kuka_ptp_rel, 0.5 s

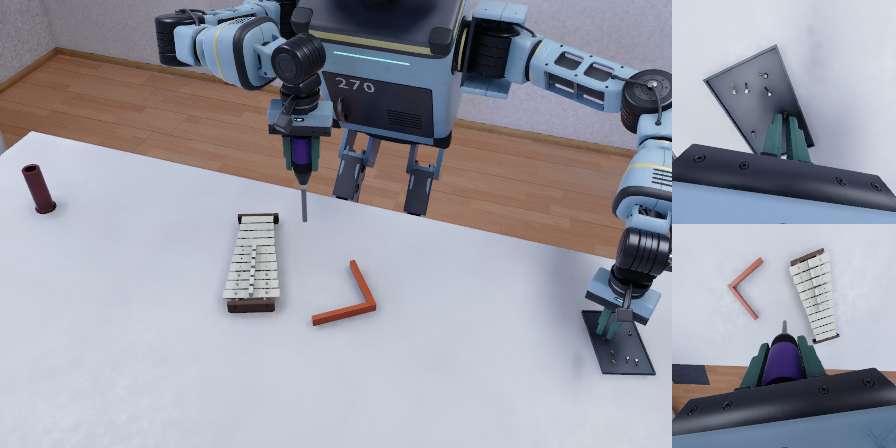R joints 133 17 -84 92 -79 98 -119, 495 -34 269, 4 1 -100, 26 -96 0, 38. L joints 131 70 -127 75 101 -65 164, 489 579 22, 0 0 -100, -31 -95 0, 8. Torso joints 373. Base. Camera 1372 341 965, -70 -25 -67, -33 94 0

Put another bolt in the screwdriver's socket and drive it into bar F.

R: PTP_REL {A1 0.05, A2 0.00, A3 0.03, A4 -0.01, A5 0.03, A6 0.04, A7 0.00}
R: GRIP(1.5)
L: PTP_REL {A1 -2.82, A2 0.28, A3 3.01, A4 -0.20, A5 -1.06, A6 -0.05, A7 0.16}
L: GRIP(9.0)
